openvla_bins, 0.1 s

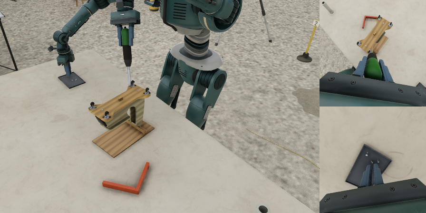R -507 -187 1540, -1 80 60, 12 -60 80, 8. L -135 -254 1107, 1 99 12, -94 -3 33, 34. Base. Camera 800, 0 -80 -60

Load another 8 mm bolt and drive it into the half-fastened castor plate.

128 128 128 128 128 128 21 127 126 127 128 128 128 0 128 128 128
